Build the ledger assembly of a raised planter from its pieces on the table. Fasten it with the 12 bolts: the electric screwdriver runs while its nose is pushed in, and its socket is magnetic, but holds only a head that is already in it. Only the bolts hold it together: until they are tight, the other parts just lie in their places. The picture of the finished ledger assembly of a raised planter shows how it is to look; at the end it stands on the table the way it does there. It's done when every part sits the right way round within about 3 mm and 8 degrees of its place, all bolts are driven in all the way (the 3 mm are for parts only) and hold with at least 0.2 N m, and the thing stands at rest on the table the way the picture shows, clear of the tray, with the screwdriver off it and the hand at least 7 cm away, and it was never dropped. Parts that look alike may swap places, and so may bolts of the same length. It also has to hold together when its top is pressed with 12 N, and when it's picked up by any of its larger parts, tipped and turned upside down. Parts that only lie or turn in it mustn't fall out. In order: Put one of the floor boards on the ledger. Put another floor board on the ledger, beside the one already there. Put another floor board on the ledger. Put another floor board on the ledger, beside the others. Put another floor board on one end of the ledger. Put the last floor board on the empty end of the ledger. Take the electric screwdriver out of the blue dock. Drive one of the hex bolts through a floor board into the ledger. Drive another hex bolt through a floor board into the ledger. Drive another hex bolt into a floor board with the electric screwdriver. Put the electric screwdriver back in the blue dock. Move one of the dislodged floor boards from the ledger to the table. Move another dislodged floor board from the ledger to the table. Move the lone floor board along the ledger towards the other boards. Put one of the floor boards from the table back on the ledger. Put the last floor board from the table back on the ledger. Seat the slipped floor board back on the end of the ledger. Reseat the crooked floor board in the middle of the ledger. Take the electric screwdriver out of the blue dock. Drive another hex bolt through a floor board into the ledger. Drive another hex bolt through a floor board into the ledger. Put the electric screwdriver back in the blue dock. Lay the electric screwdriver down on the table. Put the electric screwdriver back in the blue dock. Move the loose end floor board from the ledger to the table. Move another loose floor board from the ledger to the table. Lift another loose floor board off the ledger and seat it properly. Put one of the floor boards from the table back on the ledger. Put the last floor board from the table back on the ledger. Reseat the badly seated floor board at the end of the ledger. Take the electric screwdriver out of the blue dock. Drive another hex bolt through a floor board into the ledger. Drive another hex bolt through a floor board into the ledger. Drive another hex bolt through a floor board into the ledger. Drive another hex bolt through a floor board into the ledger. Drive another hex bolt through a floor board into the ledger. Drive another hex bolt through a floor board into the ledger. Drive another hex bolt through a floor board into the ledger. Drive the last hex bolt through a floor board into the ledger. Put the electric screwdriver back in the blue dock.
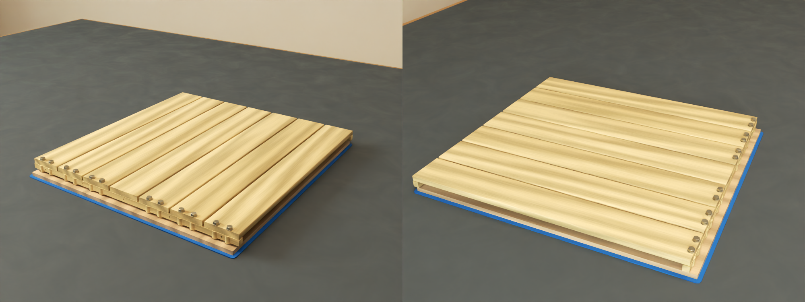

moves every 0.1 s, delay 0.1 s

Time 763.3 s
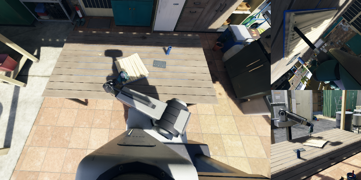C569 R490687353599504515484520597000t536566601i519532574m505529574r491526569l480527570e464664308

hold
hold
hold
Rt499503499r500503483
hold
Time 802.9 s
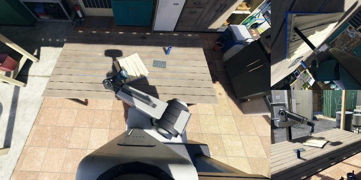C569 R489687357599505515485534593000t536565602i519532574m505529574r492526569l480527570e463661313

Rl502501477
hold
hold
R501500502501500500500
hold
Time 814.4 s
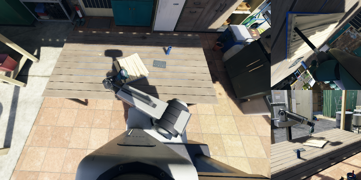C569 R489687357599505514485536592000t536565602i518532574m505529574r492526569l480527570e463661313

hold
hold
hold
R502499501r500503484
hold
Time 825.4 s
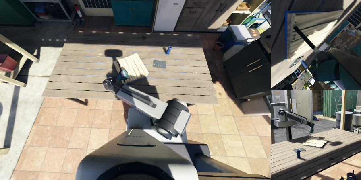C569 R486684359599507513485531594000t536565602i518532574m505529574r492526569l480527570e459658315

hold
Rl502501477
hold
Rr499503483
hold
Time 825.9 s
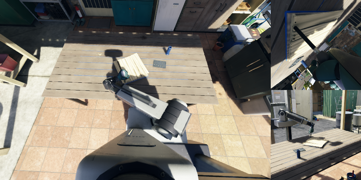C569 R486684359599507513485531594000t536565602i518532574m505529574r492526569l480527570e459658315

hold
hold
hold
Rt498504498
hold
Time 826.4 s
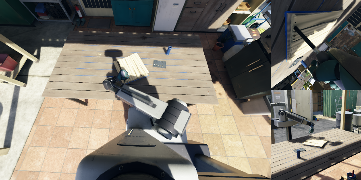C569 R485684359599507514485531594000t536565602i518532574m505529574r492526569l480527570e459658315

hold
hold
hold
hold
hold
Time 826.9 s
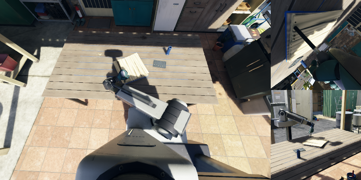C569 R486684359599507514485531594000t536565602i518532574m505529574r492526569l480527570e459658315

hold
hold
hold
hold
hold
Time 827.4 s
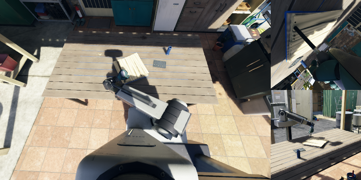C569 R486684359599507514485531594000t536565602i518532574m505529574r492526569l480527570e460658315

hold
hold
Rl502501476
hold
hold
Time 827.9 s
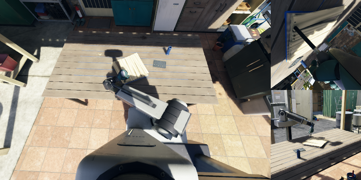C569 R486684359599507514485531594000t536565602i518532574m505529574r492526569l480527570e460658315

hold
hold
Rl503501476
hold
hold
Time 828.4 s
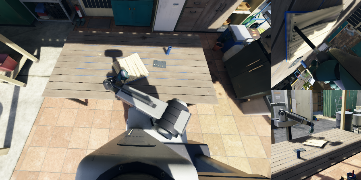C569 R486684359599507514484531594000t536565602i518532574m505529574r492526569l480527570e460658315

Rl502501476
hold
Rr500503483
hold
hold
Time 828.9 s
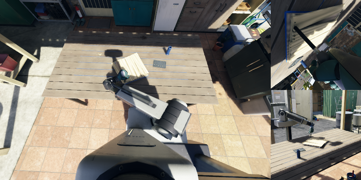C569 R486684359599507514484531594000t536565602i518532574m505529574r492526569l480527570e460658315

hold
hold
hold
hold
hold
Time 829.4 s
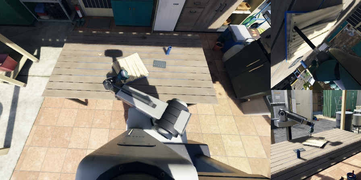C569 R486684359599507514484530594000t536565602i518532574m505529574r492526569l480527570e460658315

hold
hold
hold
hold
hold
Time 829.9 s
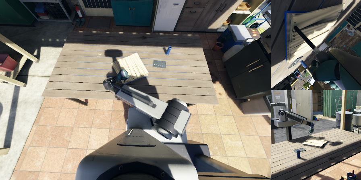C569 R486684359599507514484530594000t536565602i518532574m505529574r492526569l480527570e460658315

Rr499503483
hold
hold
hold
hold
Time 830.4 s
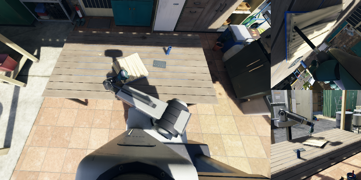C569 R485684359599507514484530594000t536565602i518532574m505529574r492526569l480527570e460658314

hold
hold
Rl502501477
hold
hold
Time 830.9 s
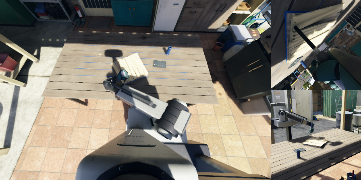C569 R486684359599507515484530594000t536565602i518532574m505529574r492526569l480527570e460658314

hold
hold
hold
hold
hold
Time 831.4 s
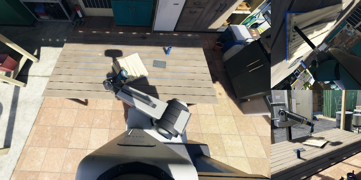C569 R486684359599507515484530594000t536565602i518532574m505529574r492526569l480527570e460658314

Rr500503483
hold
hold
hold
hold
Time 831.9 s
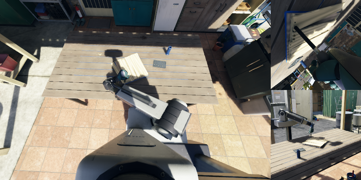C569 R485684359599507515484530594000t536565602i518532574m505529574r492526569l480527570e460658314

hold
hold
Rt499503498
hold
hold
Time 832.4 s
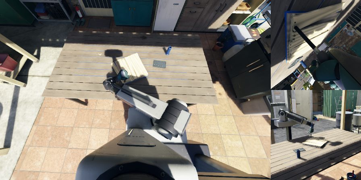C569 R485684359599507515484530594000t536565602i518532574m505529574r492526569l480527570e460658314

Rr499503483l502501476
hold
hold
hold
hold
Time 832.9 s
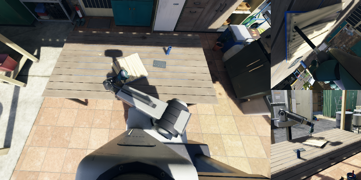C569 R485684359599507515484530594000t536565601i518532574m505529574r492526569l480527570e460658314

hold
hold
hold
hold
hold
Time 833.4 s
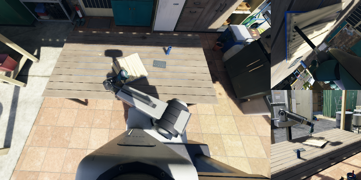C569 R485684359599507515484529594000t536565601i518532574m505529574r492526569l480527570e460658314

hold
hold
Rr499503484
hold
hold
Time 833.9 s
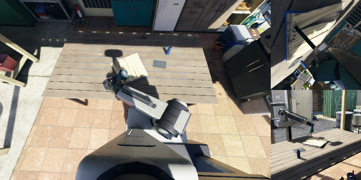C569 R485684359599507515484529594000t536565601i518532574m505529574r492526569l480527570e460658314

Rt498504498
hold
hold
hold
Rl503501476
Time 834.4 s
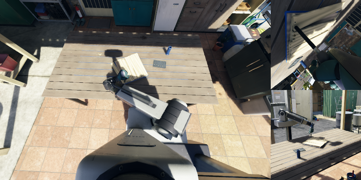C569 R485684359599508515484529594000t536566602i518532574m505529574r492526569l480527570e460658314

hold
Rr500503484
hold
Rt498503499l502501477
hold
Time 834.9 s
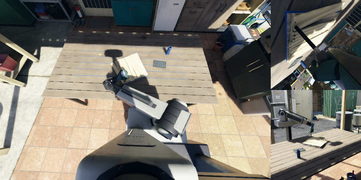C569 R485684359599507515484529594000t536565602i518532574m505529574r492526569l480527570e460658314

hold
hold
hold
hold
Rr499503484
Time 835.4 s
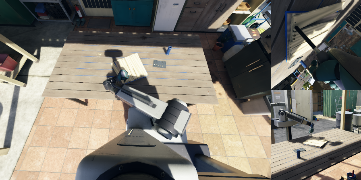C569 R485684359599508515484529594000t536565602i518532574m505529574r492526569l480527570e460658314

Rt498504498
hold
hold
hold
Rt498504497
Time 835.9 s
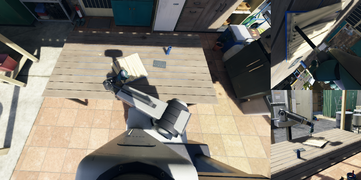C569 R485684359599508515484529594000t536565602i518532574m505529574r492526569l480527570e460658314

hold
hold
hold
hold
Rt499503498
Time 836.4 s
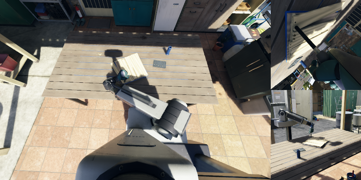C569 R485684359599508515484529594000t535566601i518532574m505529574r492526569l480527570e460658314

hold
hold
hold
Rt498503499l502501478
hold
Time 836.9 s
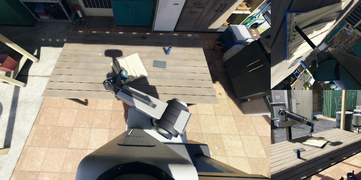C569 R485684359599508515484529594000t536566601i518532574m505529574r492526569l480527570e460658314

hold
hold
hold
hold
hold
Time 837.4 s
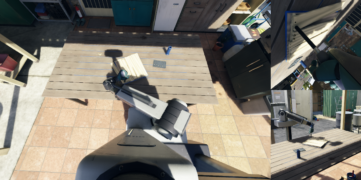C569 R485684359599508515484529594000t536565602i518532574m505529574r492526569l480527570e460658314

hold
hold
hold
hold
hold
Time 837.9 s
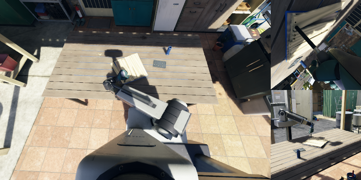C569 R485684359599508515483529594000t536565602i518532574m505529574r492526569l480527570e460658314

Rt499503498
hold
hold
Rl501501478
hold
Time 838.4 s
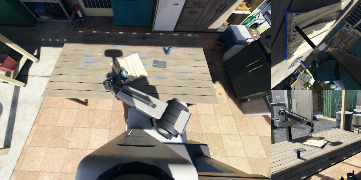C569 R485684359599508515484529594000t536565602i519532574m505529574r492526569l480527570e460658314

hold
Rl502501478
Rt498503499
hold
hold
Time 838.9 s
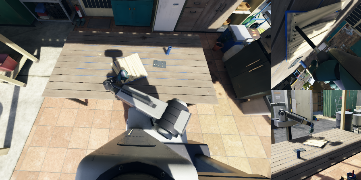C569 R485684359599508515484528594000t536565602i519532574m505529574r492526569l480527570e460658314

hold
Rt498503498
hold
hold
Rl502502478
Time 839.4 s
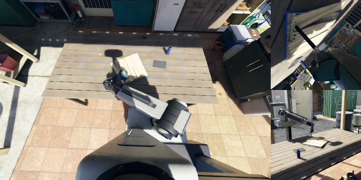C569 R485684359599508515483528594000t536565602i519532574m505529574r492526569l480527570e460658314

hold
hold
hold
hold
hold
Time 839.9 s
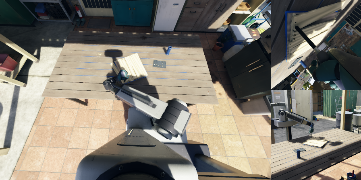C569 R485684359599508515483528594000t536565602i519532574m505529574r492526569l480527570e460658314

hold
hold
hold
hold
Rl502501479
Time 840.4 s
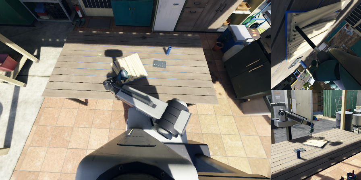C569 R485684359599508515483528594000t536565602i519532574m505529574r492526569l480527570e460658314

hold
hold
hold
hold
hold
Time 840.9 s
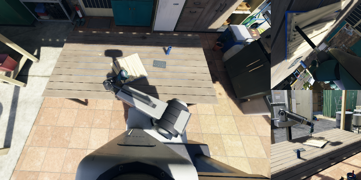C569 R485684359599508515483528594000t536565602i519532574m505529574r492526569l480527570e460658314

Rl501501479
Rt499503498
hold
hold
hold
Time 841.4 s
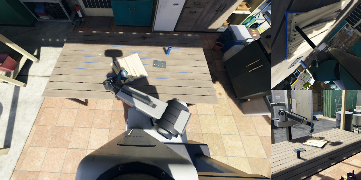C569 R485684359599508515483528594000t536565602i519532574m505529574r492526569l480527570e460658314

Rl502502479
hold
hold
Rr500503484
hold
